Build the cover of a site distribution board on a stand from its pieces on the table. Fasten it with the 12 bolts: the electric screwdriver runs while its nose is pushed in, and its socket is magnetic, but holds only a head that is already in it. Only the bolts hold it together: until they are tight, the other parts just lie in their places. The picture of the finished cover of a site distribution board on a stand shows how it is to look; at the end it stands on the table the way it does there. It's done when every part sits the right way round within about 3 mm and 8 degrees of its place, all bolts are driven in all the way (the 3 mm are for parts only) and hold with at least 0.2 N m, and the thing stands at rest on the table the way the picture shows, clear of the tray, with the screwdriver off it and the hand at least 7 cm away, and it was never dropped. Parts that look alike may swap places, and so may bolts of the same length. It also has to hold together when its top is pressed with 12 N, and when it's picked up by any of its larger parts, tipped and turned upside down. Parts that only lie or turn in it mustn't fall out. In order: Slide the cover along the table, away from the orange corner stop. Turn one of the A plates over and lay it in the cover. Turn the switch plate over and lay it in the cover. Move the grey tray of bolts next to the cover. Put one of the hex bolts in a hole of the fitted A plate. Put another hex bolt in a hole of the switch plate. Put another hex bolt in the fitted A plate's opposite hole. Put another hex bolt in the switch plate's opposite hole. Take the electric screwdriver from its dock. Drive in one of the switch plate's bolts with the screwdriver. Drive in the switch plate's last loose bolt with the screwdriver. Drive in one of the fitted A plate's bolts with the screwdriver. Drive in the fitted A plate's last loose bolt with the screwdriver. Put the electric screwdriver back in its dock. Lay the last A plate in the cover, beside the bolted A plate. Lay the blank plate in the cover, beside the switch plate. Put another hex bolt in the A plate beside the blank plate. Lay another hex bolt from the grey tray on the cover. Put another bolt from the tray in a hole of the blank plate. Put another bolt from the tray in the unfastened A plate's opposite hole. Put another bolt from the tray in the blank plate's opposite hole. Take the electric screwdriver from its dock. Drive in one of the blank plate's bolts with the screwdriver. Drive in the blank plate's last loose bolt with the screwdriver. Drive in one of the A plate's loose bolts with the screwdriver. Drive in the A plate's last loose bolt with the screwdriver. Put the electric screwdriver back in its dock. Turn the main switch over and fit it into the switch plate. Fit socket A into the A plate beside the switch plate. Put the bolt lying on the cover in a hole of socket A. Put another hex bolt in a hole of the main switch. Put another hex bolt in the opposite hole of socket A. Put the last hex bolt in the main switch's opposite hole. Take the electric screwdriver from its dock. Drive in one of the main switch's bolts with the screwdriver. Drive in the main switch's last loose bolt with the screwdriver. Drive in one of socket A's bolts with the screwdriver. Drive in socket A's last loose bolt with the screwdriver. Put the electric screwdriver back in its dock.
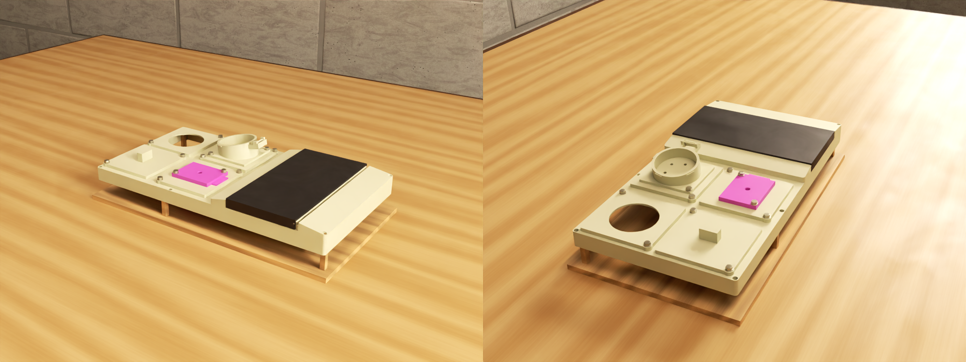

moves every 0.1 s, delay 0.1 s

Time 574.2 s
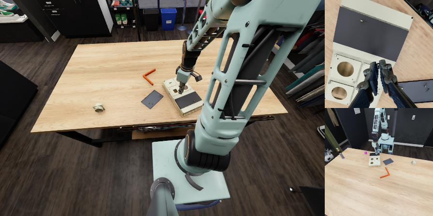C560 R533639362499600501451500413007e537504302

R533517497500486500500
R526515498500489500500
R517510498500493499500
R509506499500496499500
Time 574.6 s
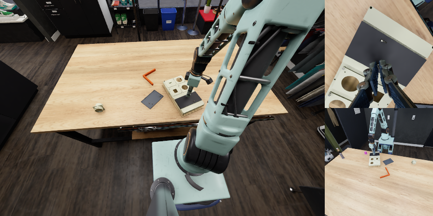C560 R544645361498600500467499406007e544507305

R503504500
hold
hold
hold
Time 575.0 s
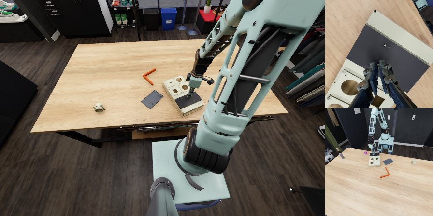C560 R547647360499600500470500405007e545507307

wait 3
R500501500
R500502500
R500502499
R500502499
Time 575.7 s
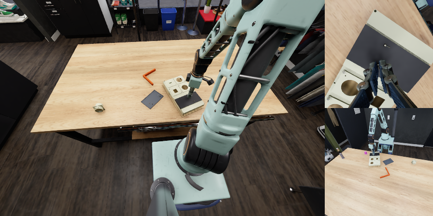C560 R547648361499600500470500405007e545508307

R500502500
R500503501
R500503500
R500500500
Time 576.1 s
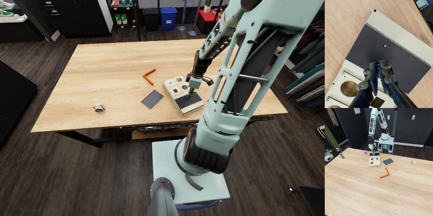C560 R547649361499600500470500405007e545508308

hold
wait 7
R500500500500500500505
hold
hold
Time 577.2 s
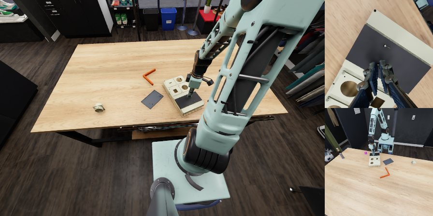C560 R547648360499600500470500405011e545508308

hold
R500499500
R500497499500501500500
R503495499500505500500
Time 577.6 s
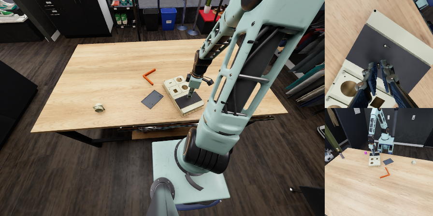C560 R547648360499600500470500405012e545508307

R508493498500512500500
R513493498500521500503
R518494497500529500503
R521496497500533500496
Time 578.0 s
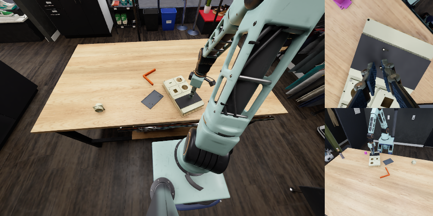C560 R550646360499600500453500412015e545506305

R522496496500535500500
R522496495500537500500
R520496494500536499500
R521497494500537499505
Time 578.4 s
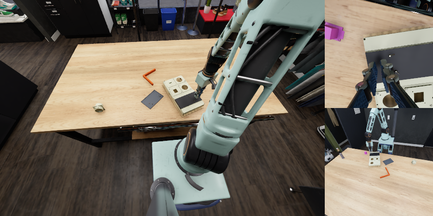C560 R561644358499600501411500454011e545506304

R521498493500536500500
R522499493500536500507
R522500492500536500500
R521500491500536500500
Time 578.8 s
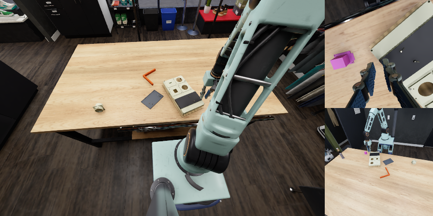C560 R570643355500600501400500508020e545505303

R521500490499536500500
R519500489499536500504
R514500489498535502500
R505499486496535505500
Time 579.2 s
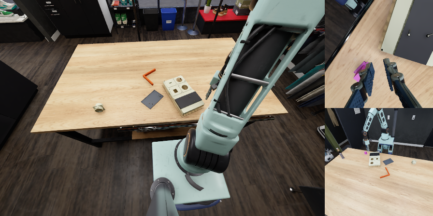C560 R578643352500600500416500554024e545506304

R493500485494534509503
R482500484492532513505
R476500485492530516500
R473501490493530518500
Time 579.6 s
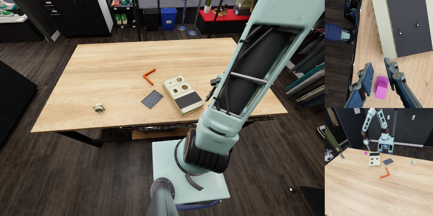C560 R575642344482598494459498591029e547507305

R473501500495530519500
R475500511498529520503
R476499519500528521500
R477500524502528522500
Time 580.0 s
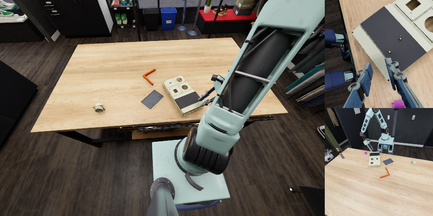C560 R563643346454589502503499600032e554510308

R479501526505525524500
R483503525507521526500
R487505523510517528500
R491506517513513529500
